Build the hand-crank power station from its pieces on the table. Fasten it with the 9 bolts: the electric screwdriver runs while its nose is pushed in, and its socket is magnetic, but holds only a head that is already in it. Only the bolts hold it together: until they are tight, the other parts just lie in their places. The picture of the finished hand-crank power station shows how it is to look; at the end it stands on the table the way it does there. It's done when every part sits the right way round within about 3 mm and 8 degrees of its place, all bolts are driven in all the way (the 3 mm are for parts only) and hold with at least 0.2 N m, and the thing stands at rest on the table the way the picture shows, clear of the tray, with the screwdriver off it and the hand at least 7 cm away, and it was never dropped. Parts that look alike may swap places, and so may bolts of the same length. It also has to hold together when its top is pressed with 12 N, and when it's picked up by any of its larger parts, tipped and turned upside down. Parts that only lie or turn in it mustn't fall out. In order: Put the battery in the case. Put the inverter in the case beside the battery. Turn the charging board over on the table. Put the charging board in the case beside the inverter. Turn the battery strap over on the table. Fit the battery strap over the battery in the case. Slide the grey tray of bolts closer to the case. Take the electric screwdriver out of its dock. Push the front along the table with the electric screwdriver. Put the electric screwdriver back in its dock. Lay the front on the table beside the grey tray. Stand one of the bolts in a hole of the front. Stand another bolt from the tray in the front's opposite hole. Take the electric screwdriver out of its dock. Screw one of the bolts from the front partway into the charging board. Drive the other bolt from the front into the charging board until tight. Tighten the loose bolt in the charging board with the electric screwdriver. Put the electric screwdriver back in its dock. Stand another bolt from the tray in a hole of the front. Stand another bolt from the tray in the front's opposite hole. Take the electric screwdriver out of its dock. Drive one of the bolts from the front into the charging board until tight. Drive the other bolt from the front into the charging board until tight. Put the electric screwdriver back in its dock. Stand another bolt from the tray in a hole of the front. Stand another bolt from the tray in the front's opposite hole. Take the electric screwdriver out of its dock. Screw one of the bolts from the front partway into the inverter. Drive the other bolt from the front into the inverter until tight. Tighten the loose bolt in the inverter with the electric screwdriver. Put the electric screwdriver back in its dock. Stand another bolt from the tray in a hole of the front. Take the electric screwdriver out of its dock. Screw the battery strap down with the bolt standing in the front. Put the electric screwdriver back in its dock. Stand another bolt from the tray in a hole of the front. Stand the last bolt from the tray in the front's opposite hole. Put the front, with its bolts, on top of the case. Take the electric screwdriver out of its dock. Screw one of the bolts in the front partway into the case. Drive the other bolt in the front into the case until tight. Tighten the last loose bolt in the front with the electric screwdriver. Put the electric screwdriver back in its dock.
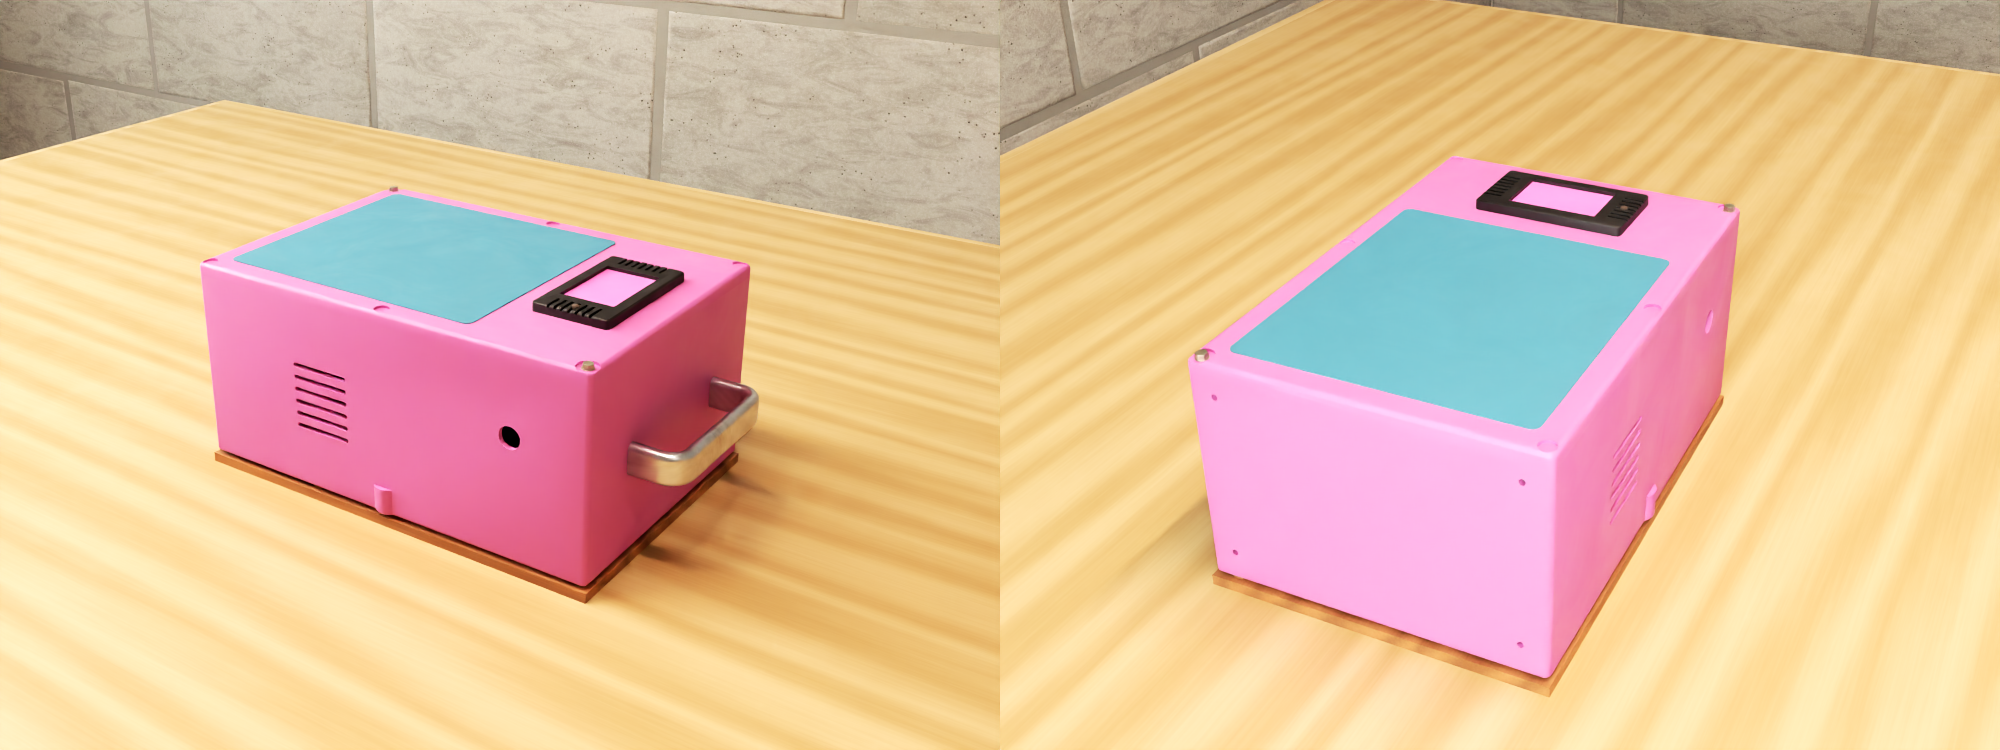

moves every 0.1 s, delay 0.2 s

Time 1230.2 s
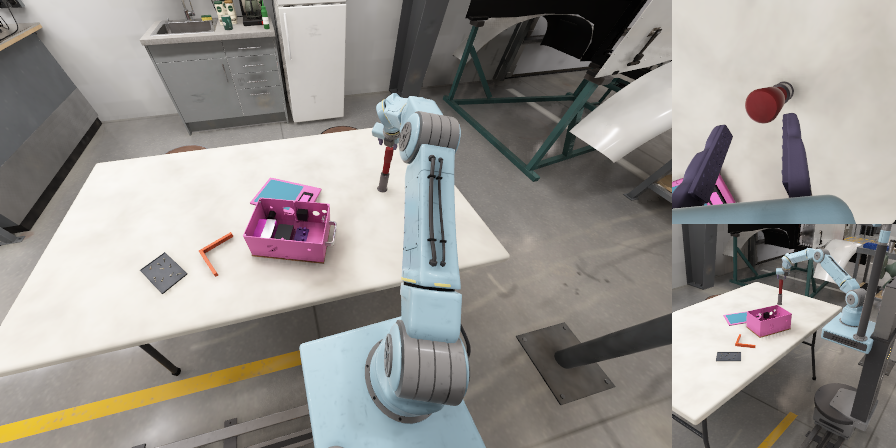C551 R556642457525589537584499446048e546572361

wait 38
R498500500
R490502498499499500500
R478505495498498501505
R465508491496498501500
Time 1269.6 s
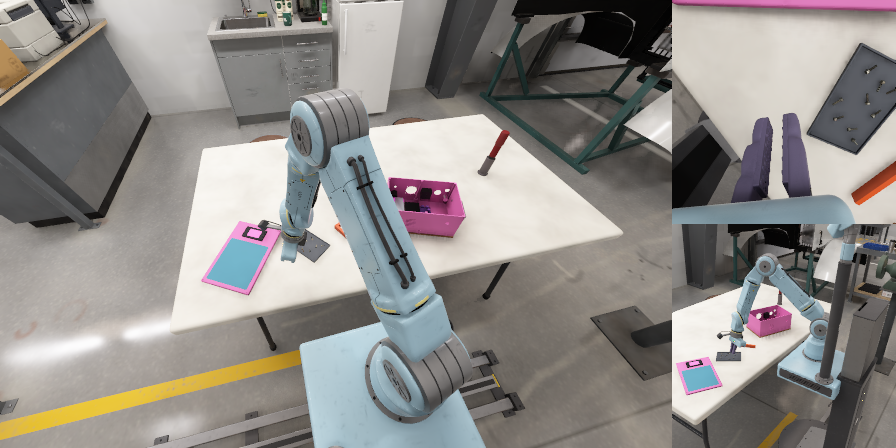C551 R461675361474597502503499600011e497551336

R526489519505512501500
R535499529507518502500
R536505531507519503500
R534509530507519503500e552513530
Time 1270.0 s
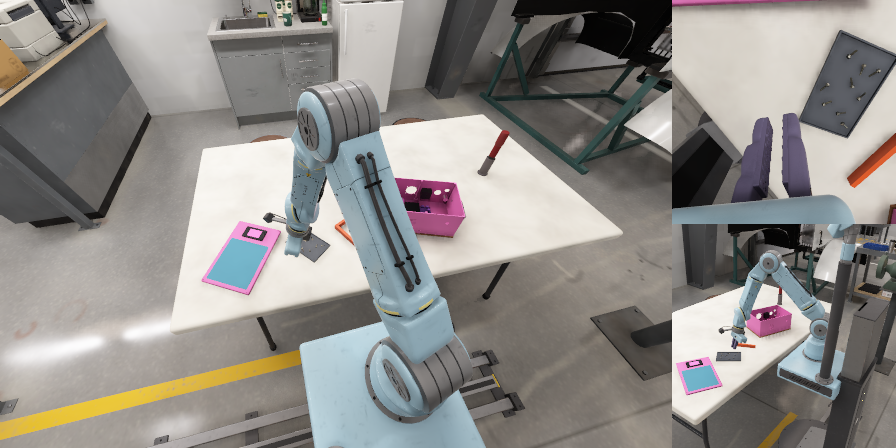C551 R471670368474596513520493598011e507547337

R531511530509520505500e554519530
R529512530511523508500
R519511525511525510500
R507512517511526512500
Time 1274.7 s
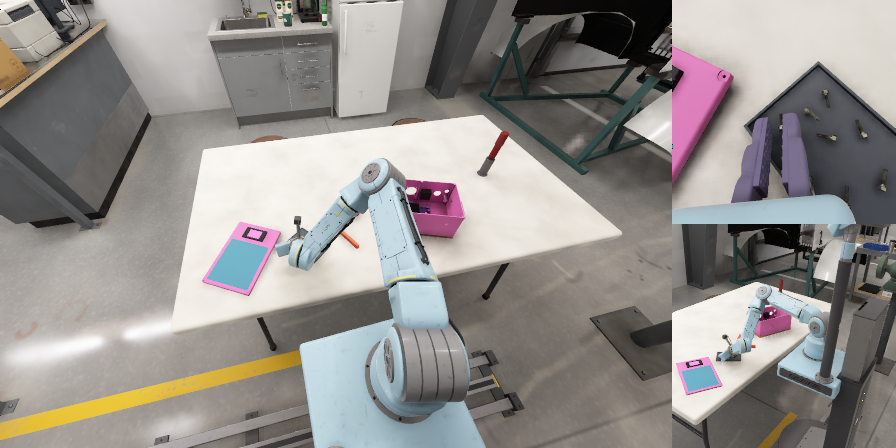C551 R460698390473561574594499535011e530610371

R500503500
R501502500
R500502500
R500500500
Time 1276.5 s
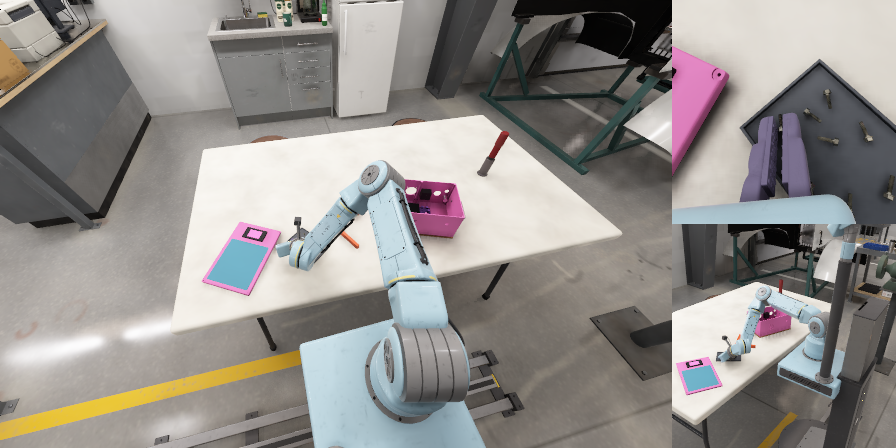C551 R460699390473561574594499535006e530611372

hold
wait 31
R500497500500499499500
R500491501501497497500
R499488501501493492500
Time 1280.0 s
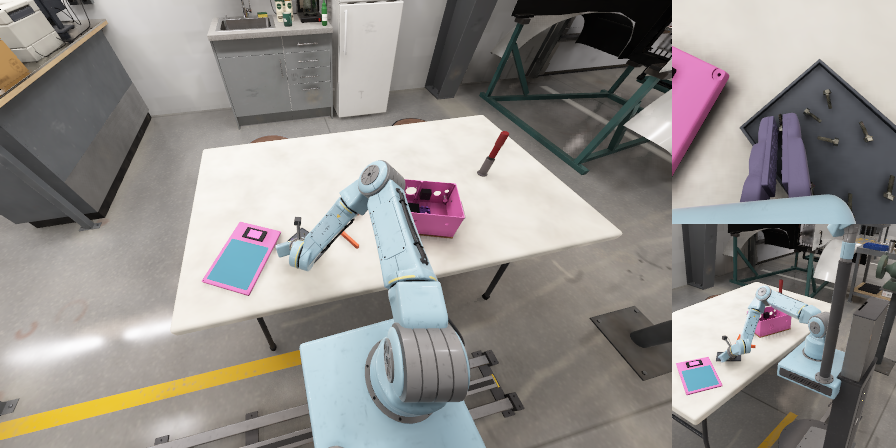C551 R460699390473562574594499535006e530610371

R498491501501488485500
R497496501502483479500
R496498501502480476500
R495497502502478475500
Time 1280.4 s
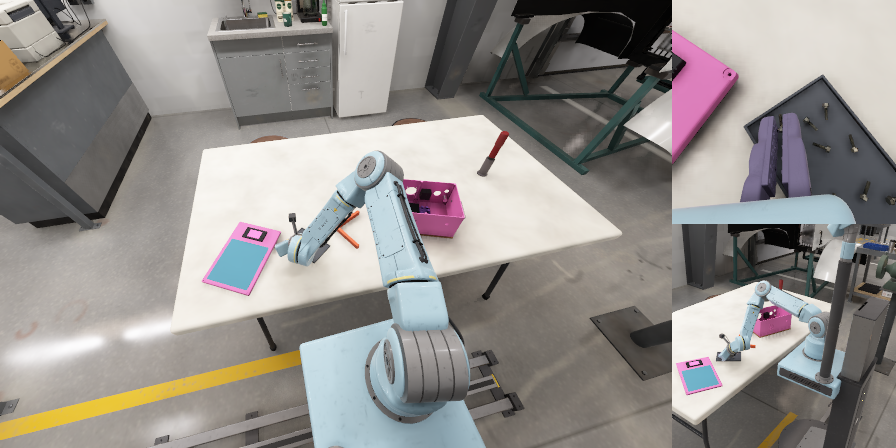C551 R460695390474565571584479550006e524600370

R495497502502477475500
R496497502502476475500
R496497502502476476500
R495498502502475477500
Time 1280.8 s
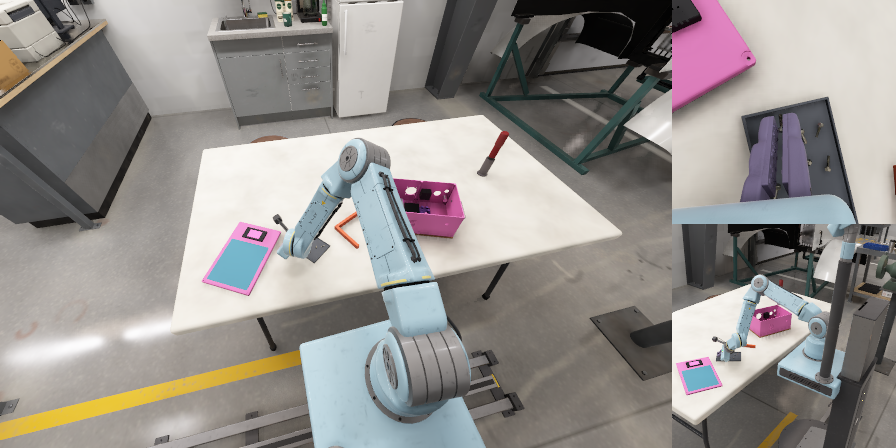C551 R458694391476572565549451572006e513588365

R495498501501474477500
R496497501501474477500
R496497501501474478500
R496498502501473479500
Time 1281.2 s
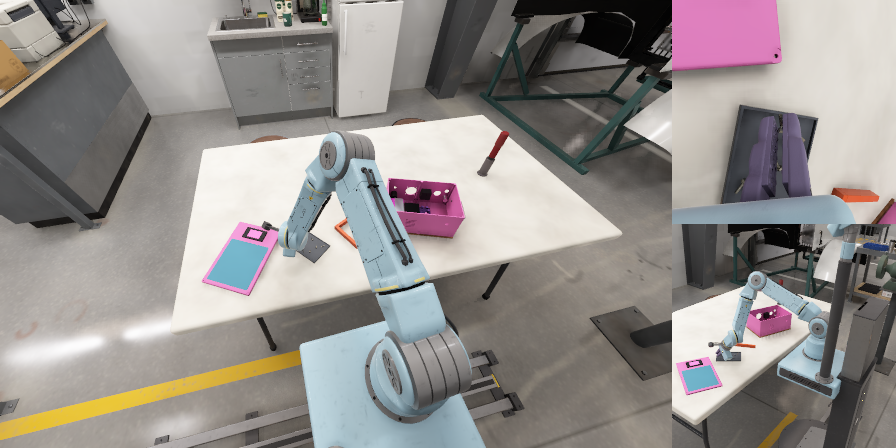C551 R456693392479579558500441581006e503580358

R496498502501473480500
R496497502501472480500
R495498501500472480500
R495497502500471481500
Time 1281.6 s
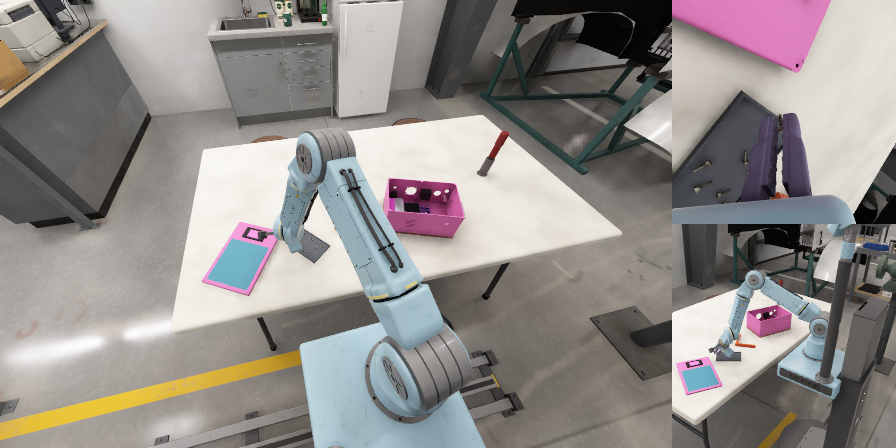C551 R454692392482584551451447570006e492574350

R496497501500470482500
R496497501499471482500
R495497501499470483500
R495497501499470484500
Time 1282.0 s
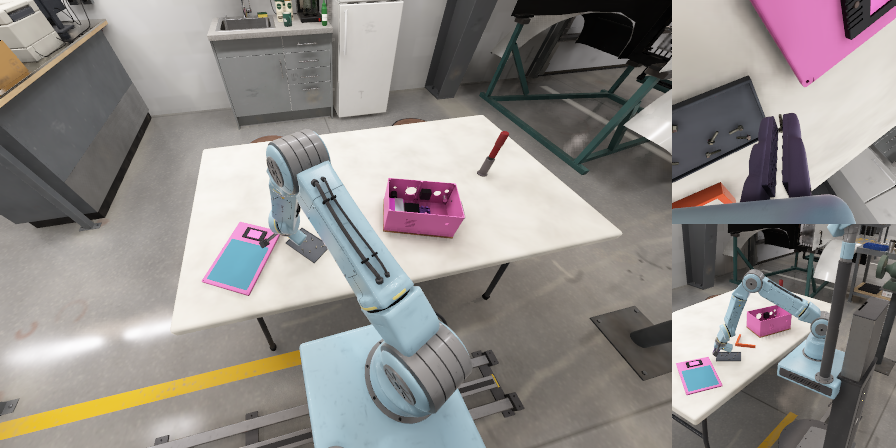C551 R452691393485589543414467539006e479572341

R498498502499470485500
R496498501499469485500
R496498501498469486500
R496497502498469487500
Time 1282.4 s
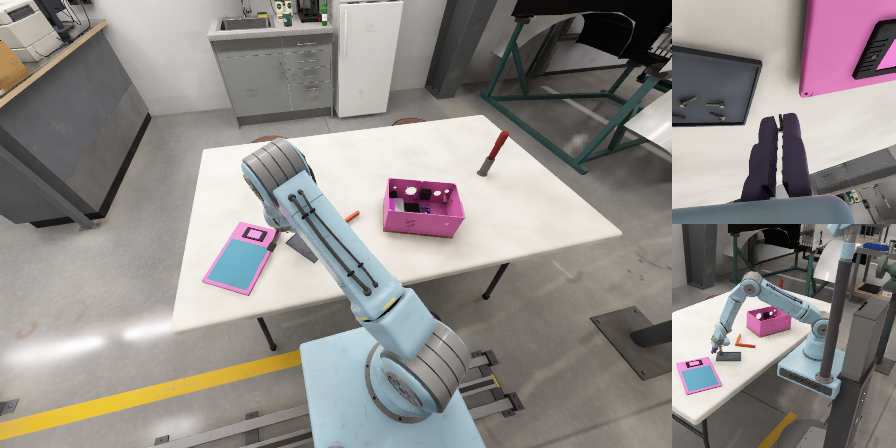C551 R450690394489593535401489496006e472573335

R497497502498469488500
R496497501497468488500
R496497502497468489500
R496497502497468490500
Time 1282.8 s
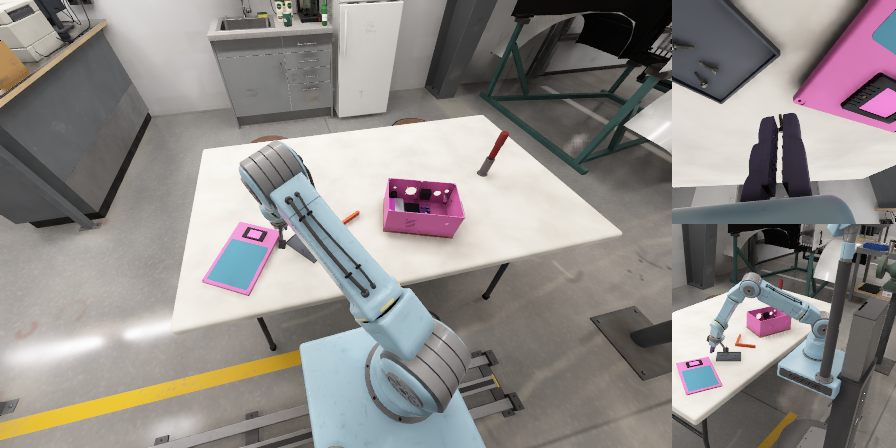C551 R448688394492596527413507450006e473574336

R496497501496468491500
R496497501496467492500e508503509
R496498501496467493500
R495498501495467493500
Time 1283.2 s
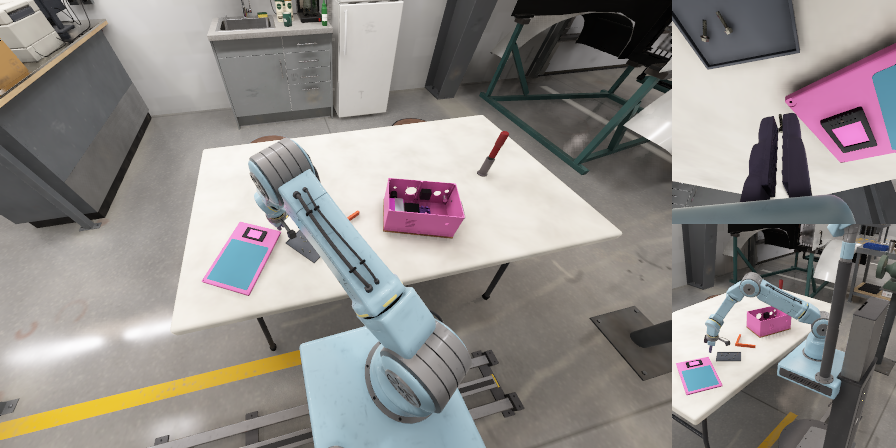C551 R447687395495598518449513415006e476575340

R496497501495467493500
R496497501495467494500
R496498501495468496500
R497501502495472497500
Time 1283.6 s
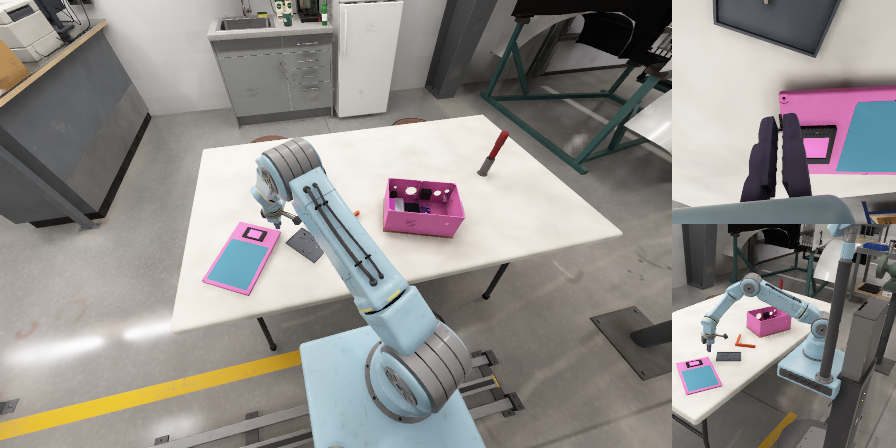C551 R445686395499600508503508400006e480577344

R498507501497480498500
R498510500498488499500
R499507500
R500502501500499500500
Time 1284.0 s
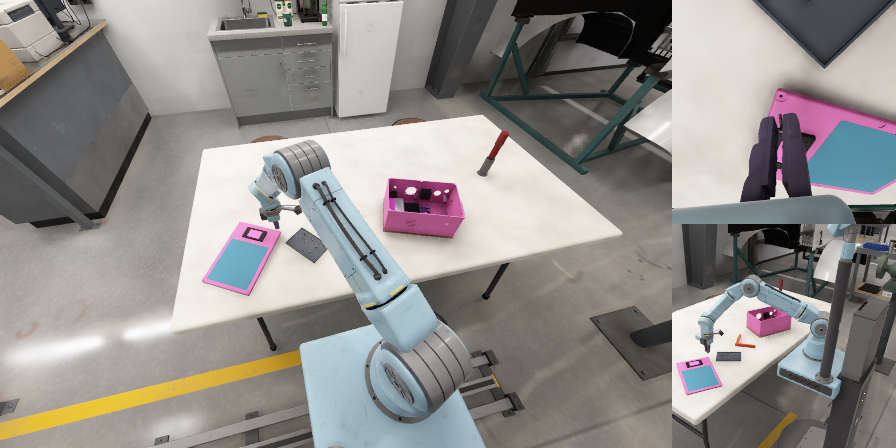C551 R444688396500600504529504404006e483581348

hold
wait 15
R500501500
R501504500
R501506501
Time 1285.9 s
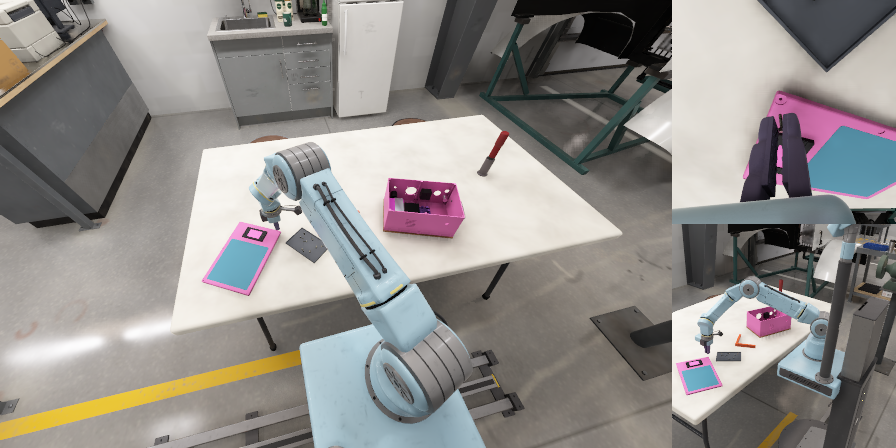C551 R444689396500600504529504404006e483582349

R501506501
R501505501
R501505501
R501506501
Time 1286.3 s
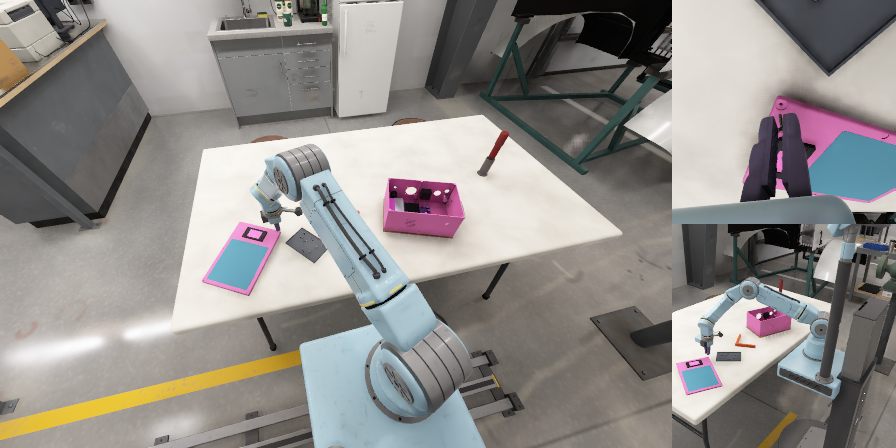C551 R444691396500600504529504404006e482584349

R500505500
R500504500
R500504500
R500503501
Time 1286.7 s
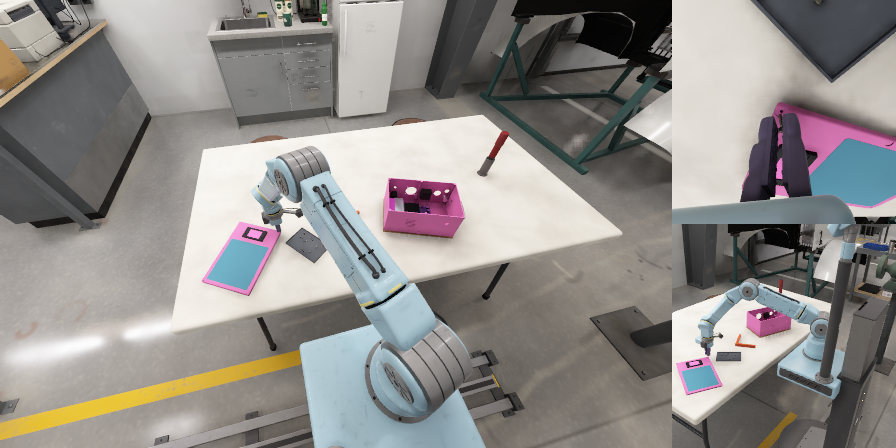C551 R444693396500600504529504404006e482585350

hold
R500501500
R500501500499500502500
R500501499498500505500
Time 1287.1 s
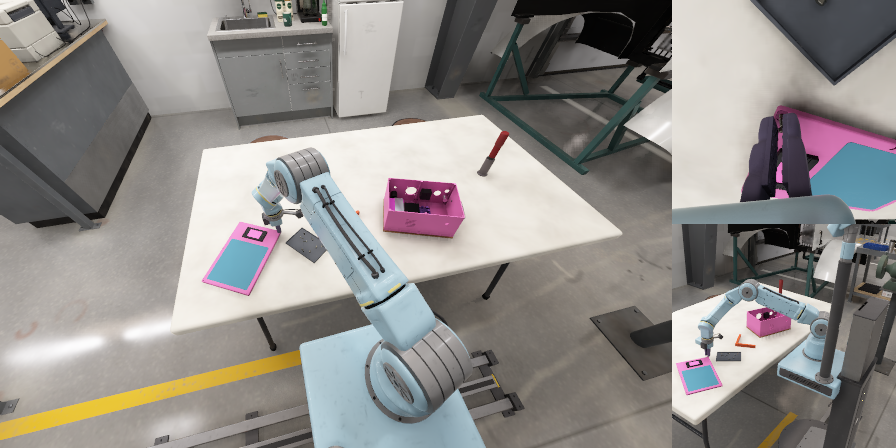C551 R444694397500600504529504404006e482586350

R500501500497500508500
R500501501497500510500
R500501501496500512500
R501501500496500513500
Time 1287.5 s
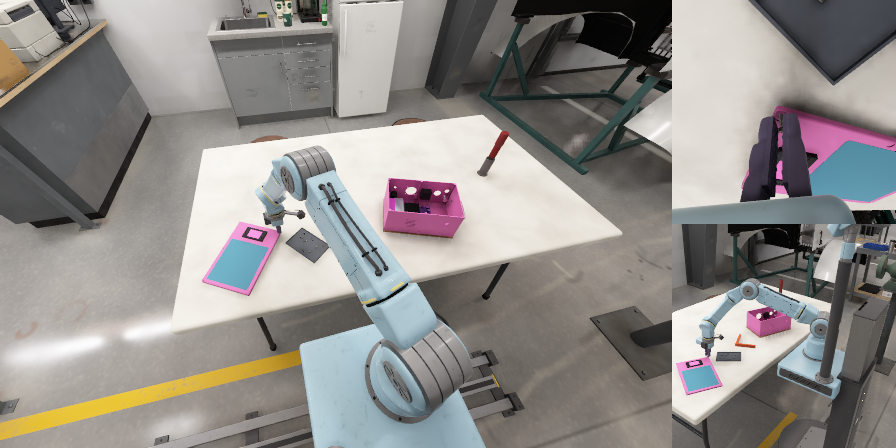C551 R444695397489599500529503404006e489586354

R502501500496500513500
R501501500496501513500
R501501501496501512500
R501501500497500510500
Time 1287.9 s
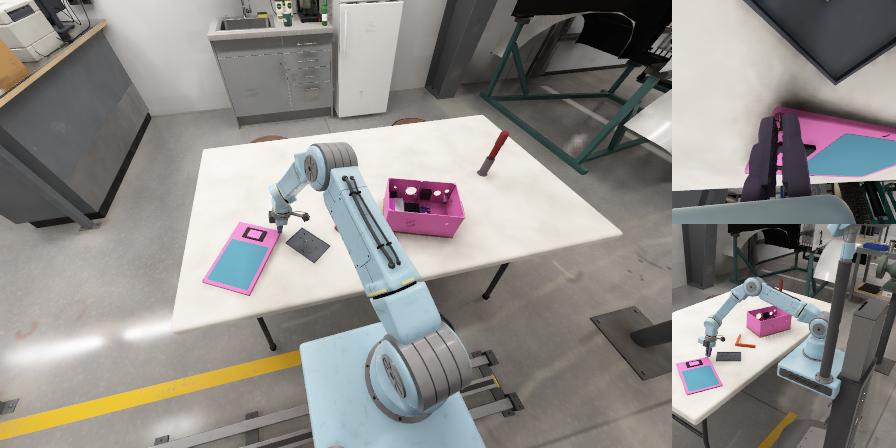C551 R445695397473596495529503404006e502588361

R501501500498500507500
R501501500499500504500
R500501500499500502500
hold
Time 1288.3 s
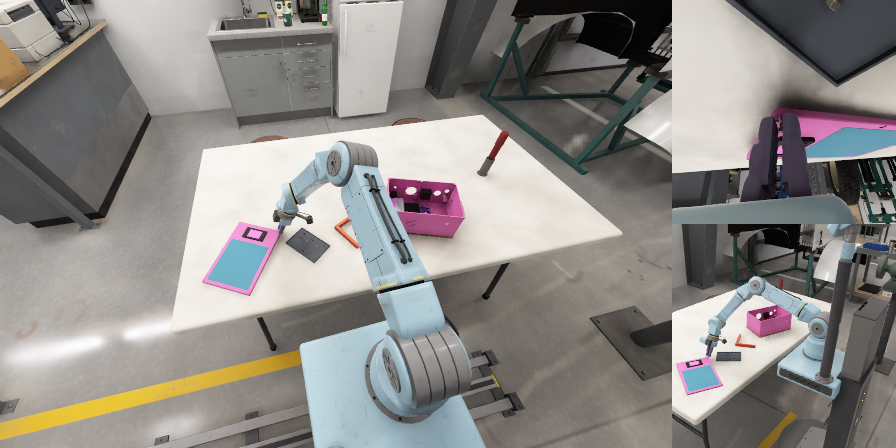C551 R445696397461592492528503404006e510591365

hold
hold
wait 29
R500500500500500500514
R500500500500500500505
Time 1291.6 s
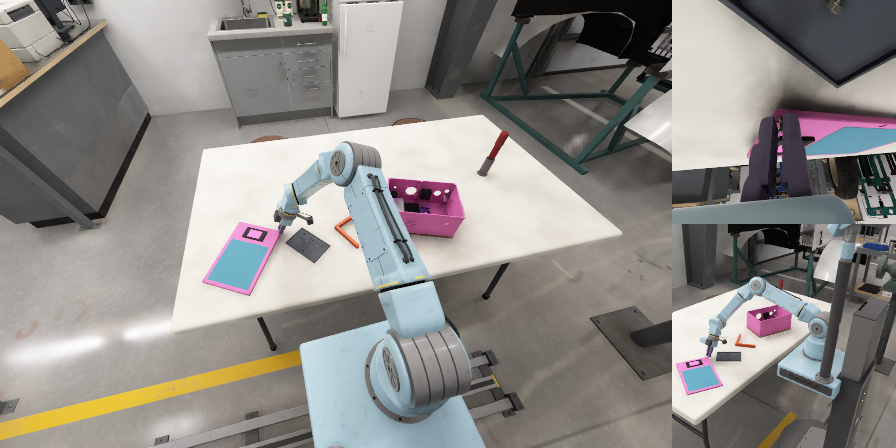C551 R445696397460591491528503404006e511591365

hold
hold
hold
hold
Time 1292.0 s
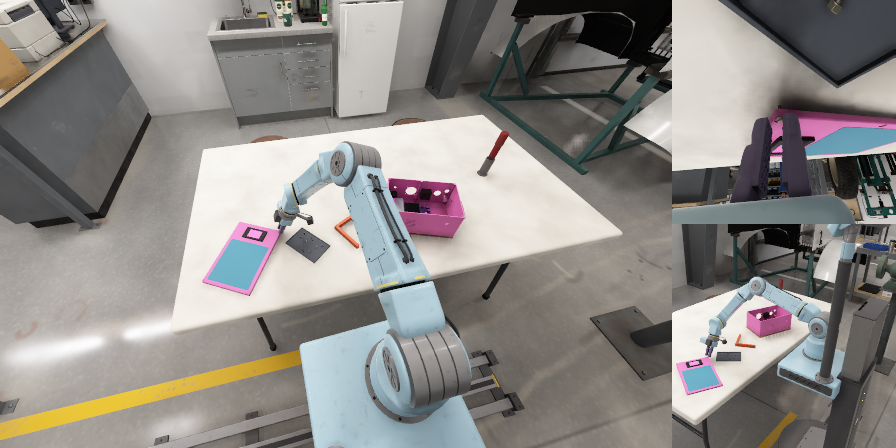C551 R445696397460591491528503404011e511591365

hold
R501499499
R501497499
R501495500
R501494500
R502492501
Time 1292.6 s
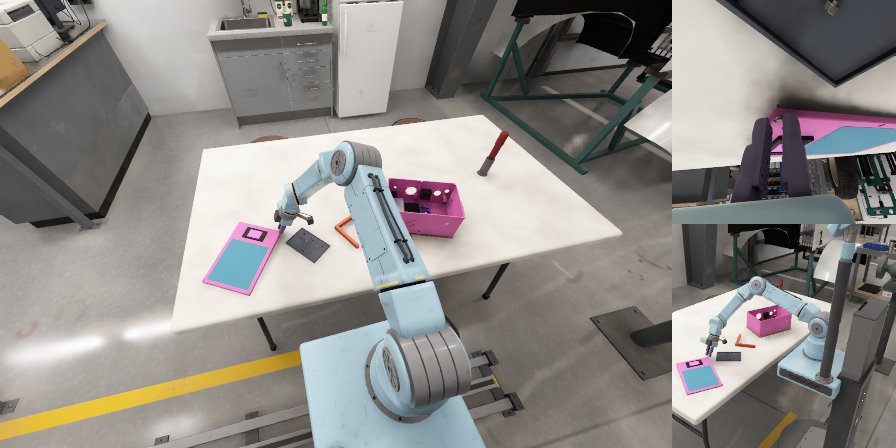C551 R445695397460591491528503404011e511590365

R502490501
R502487501
R502484500
R502488500
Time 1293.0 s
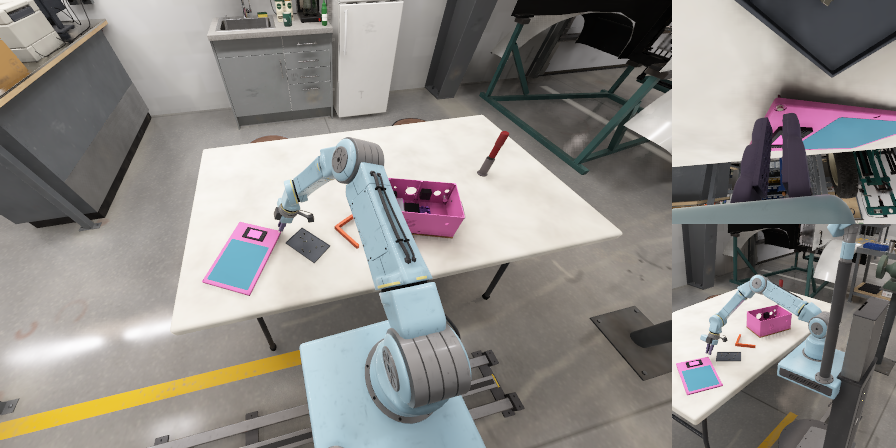C551 R446691397460591491528503404011e512587364

R501495500
hold
hold
hold
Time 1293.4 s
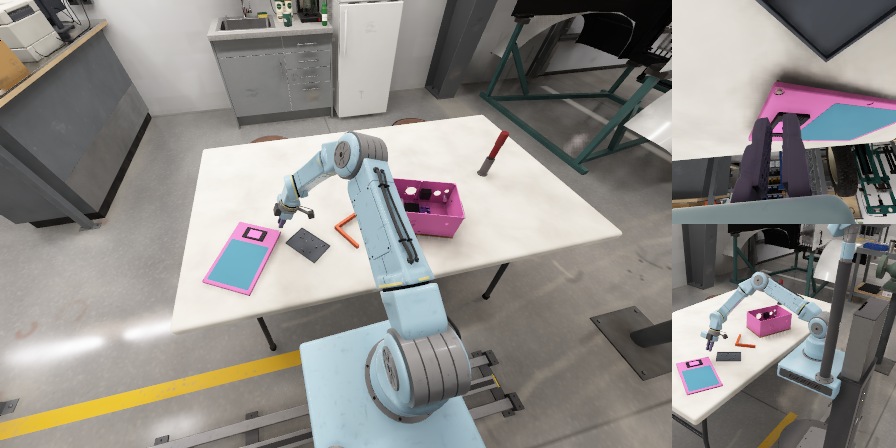C551 R447687397460591491528503404011e513585363

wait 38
R501500499501500499500
R507502496504499493500
R513503492507498486500
R520504488510497480500
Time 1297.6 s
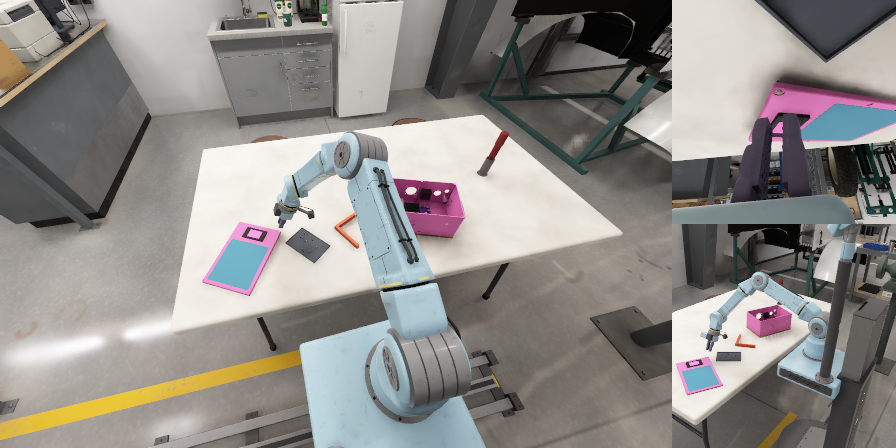C551 R447687397461592492528504404011e511583362

R526505486512496475500
R529504485514496471500e440480459
R529502484514496470500e441488457
R529501485513496471500
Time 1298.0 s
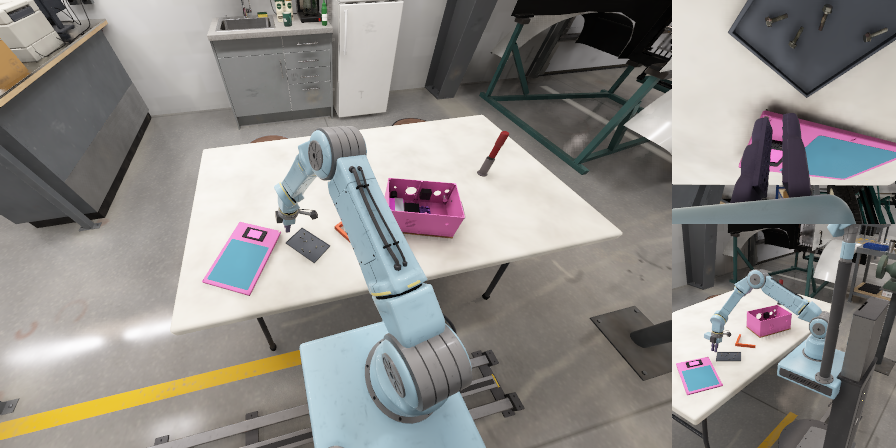C551 R457689391492599505535508407011e491573349

R529500486512496471500
R528500485512496469500
R528500484512496469500
R527501485511497470500
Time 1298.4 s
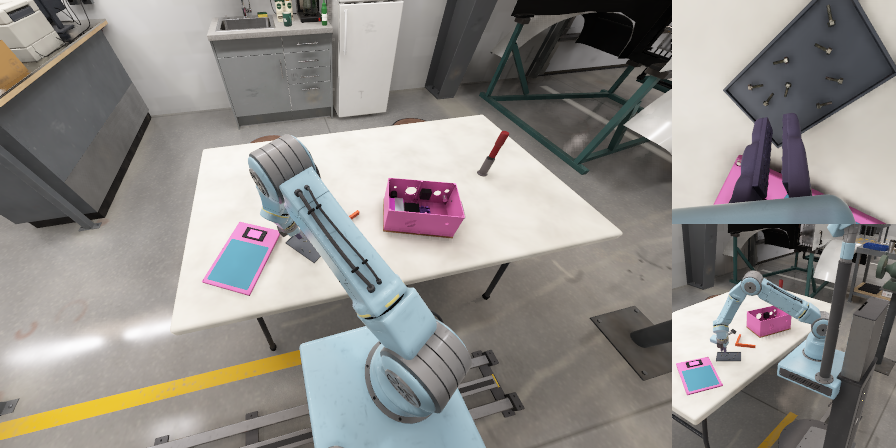C551 R469690385532592524543508410011e467575330

R526502487510497473500
R521506492507498480500
R516510497504499488500
R509508501502499494500
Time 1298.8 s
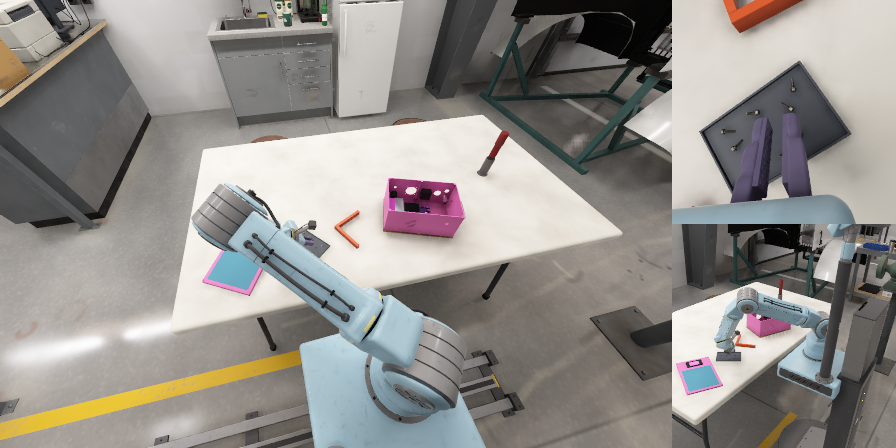C551 R480691379563568538550502413011e450589315

hold
hold
hold
hold
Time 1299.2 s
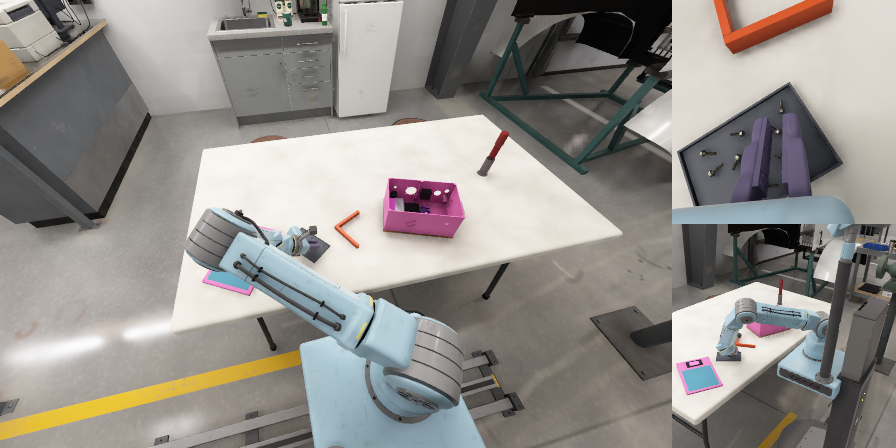C551 R483693379568562540550500414011e448593314

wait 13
R501501500
R503502501
R504503503
R504503503
R504503503500499500500
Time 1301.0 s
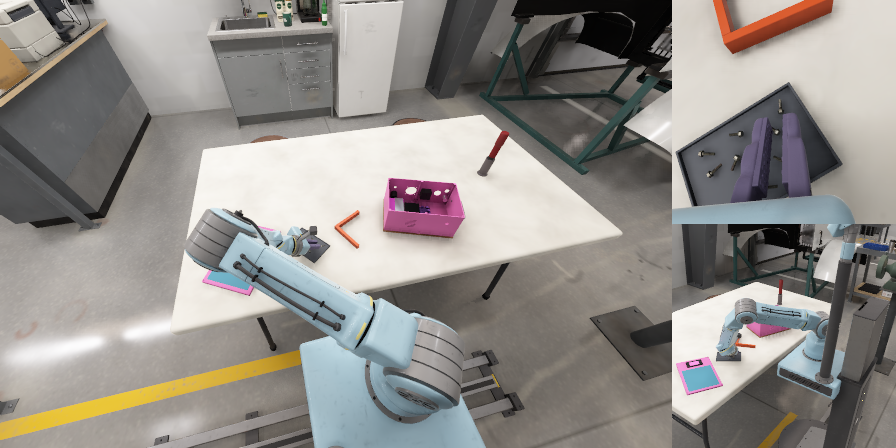C551 R484694379568562540550500414011e448594315

R504503503
R504503503
R504503502
R504503502500499500500
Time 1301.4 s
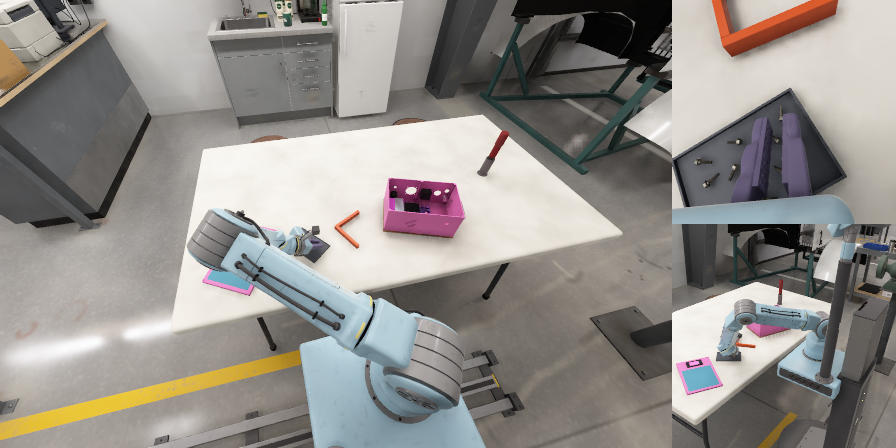C551 R486695380568562541551500414011e448595316

R504504502
R504504502
R504504502
R502504502
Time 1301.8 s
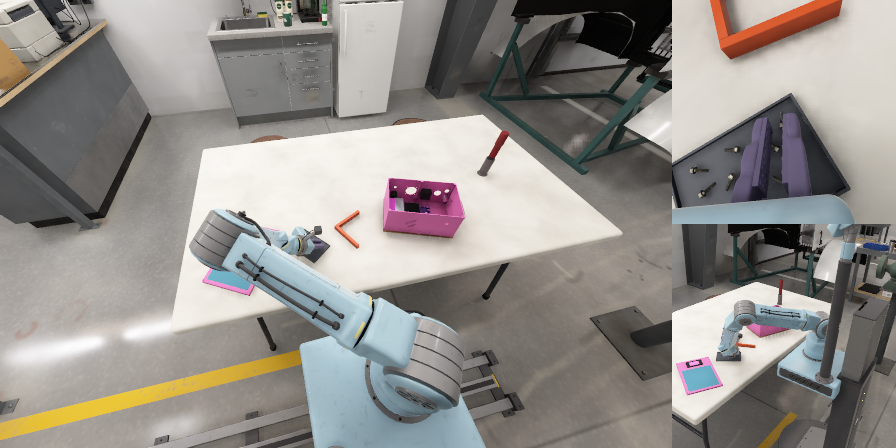C551 R488697381567561541552500415011e448597317

R500504501
R499503500
R500502500
R500502500
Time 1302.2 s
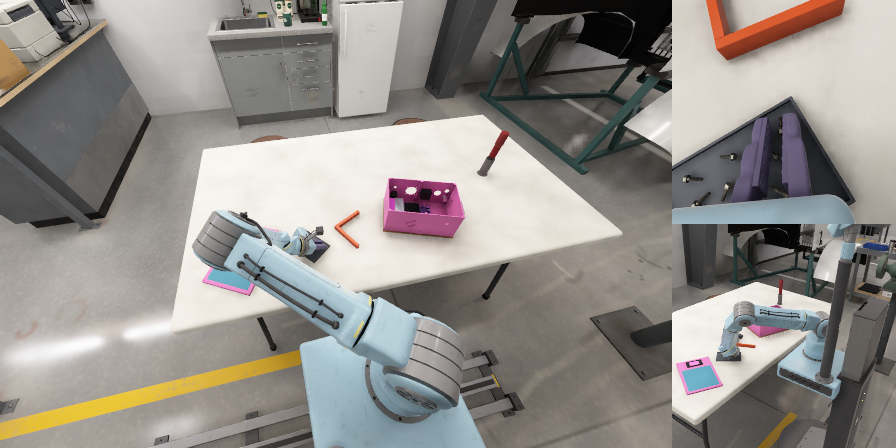C551 R488698382567561541552500415011e448598317

R500502500
R500502500
R500502500
R500500500
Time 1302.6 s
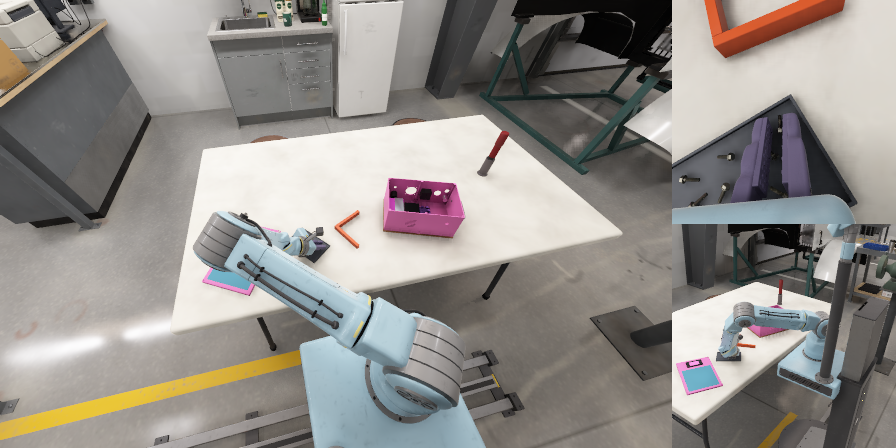C551 R488699382567561541552500415011e448599318

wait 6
R500500500500500500489
hold
hold
hold
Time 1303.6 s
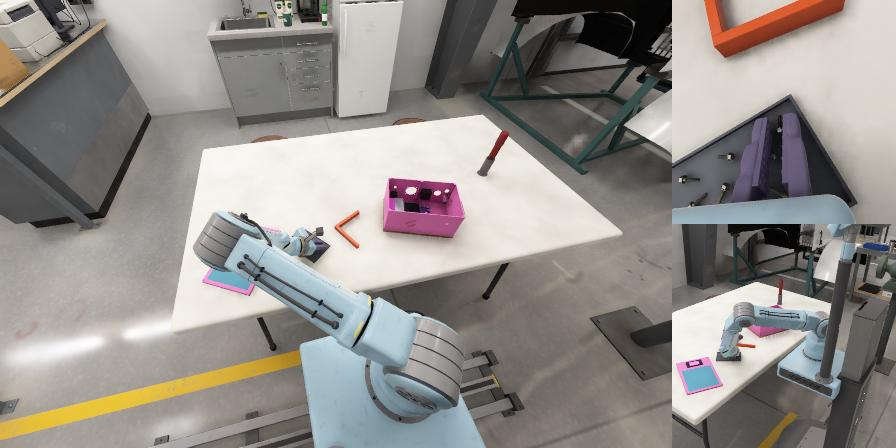C551 R488699382567562541552500415006e448599317

hold
hold
hold
hold
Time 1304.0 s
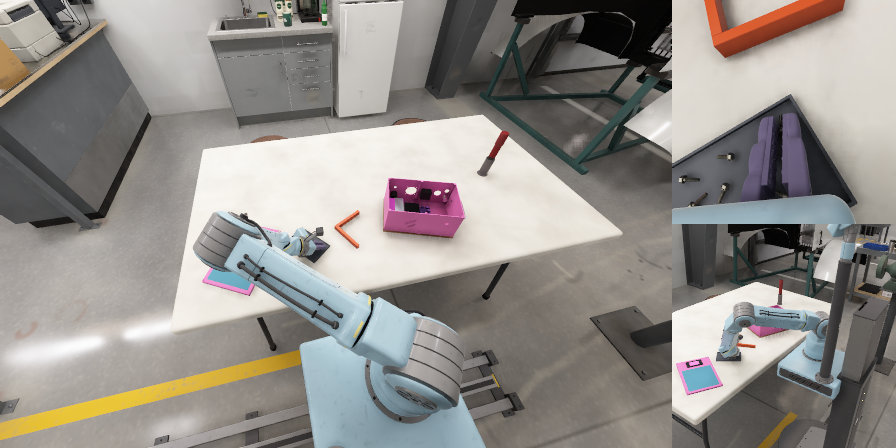C551 R488699382567561541552500415006e448599317

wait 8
R499498500501500501500
R496493499502501502500
R491489496503504505500
R481490493506509510500
R470494490510514515500
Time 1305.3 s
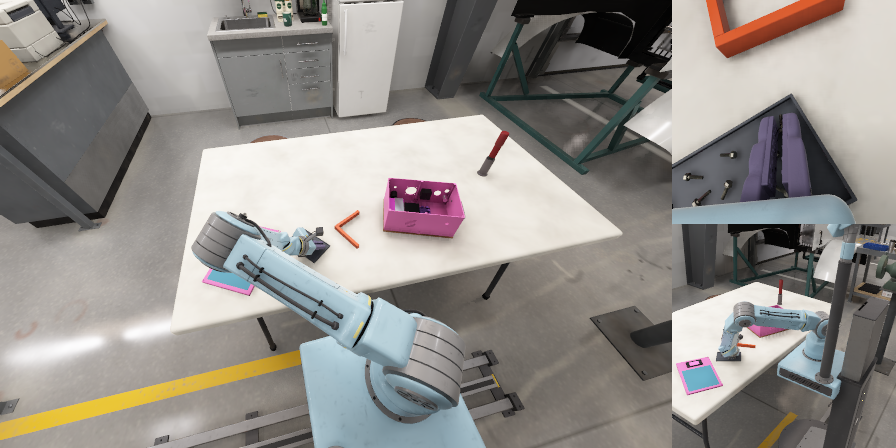C551 R487697381566562542551503414006e448596316

R461497488513518518500
R458497486513521520500
R457497486513523520500
R457497485512524520500
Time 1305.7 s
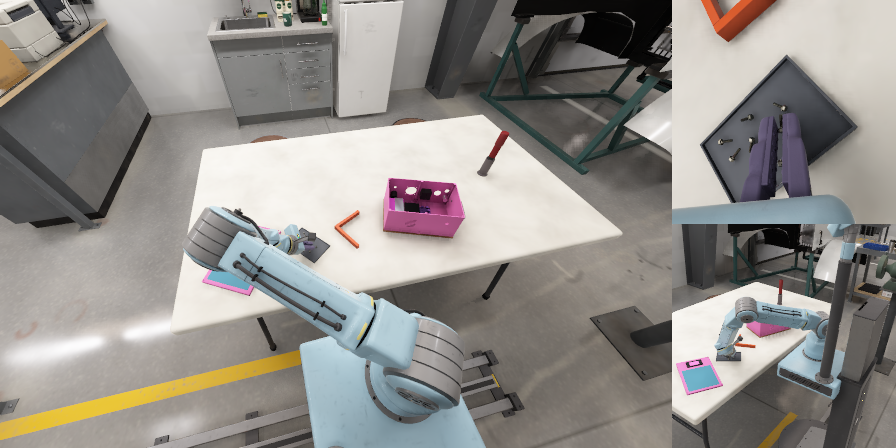C551 R473695377560571538527527408006e448590312

R455498485511524520500
R455498486511525519500
R455498486510526518500
R455498485509526518500
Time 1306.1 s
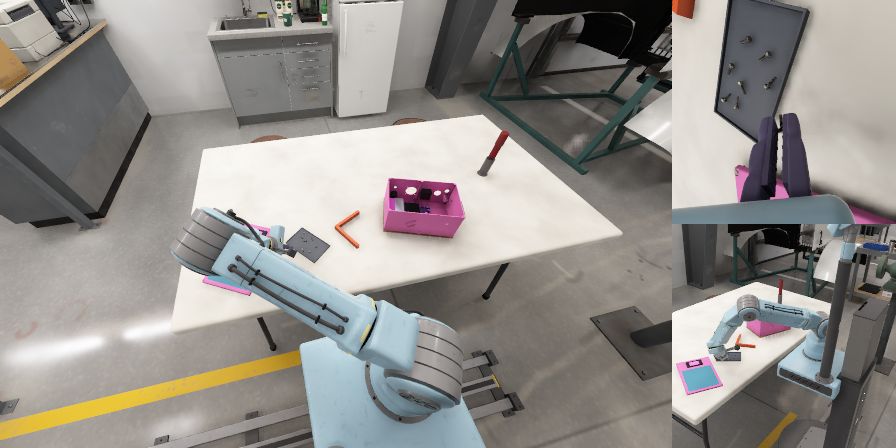C551 R454693371549581532483545412006e447587308

R456498485508526518500
R456498486507527518500
R456498487505528517500
R456498487504529516500
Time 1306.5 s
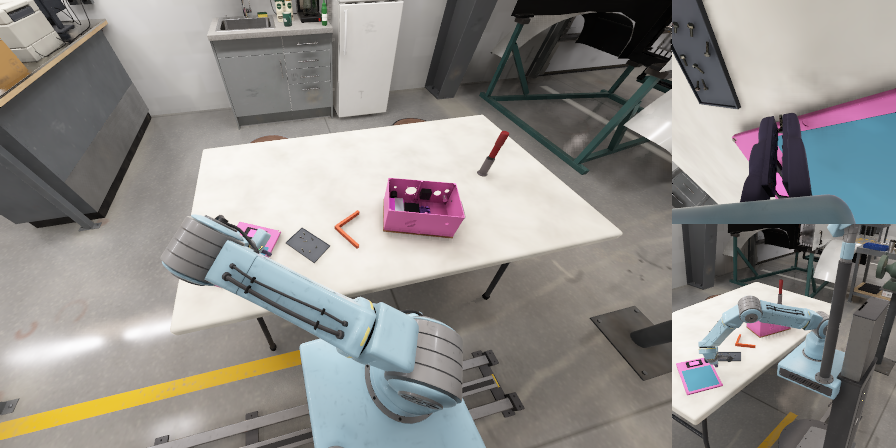C551 R435692364538589526439545435006e445587304

R457497486504529515500
R457496485503529515500
R456496485502529515500
R457498486501530514500
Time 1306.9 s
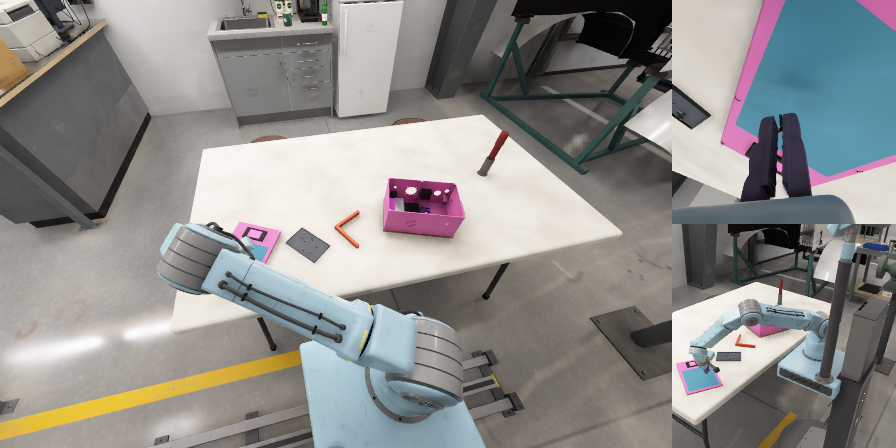C551 R416691358525595518409530472006e443591301

R456498486500531513500
R457498486499530512500
R461498488498527511500
R467501490498523510500
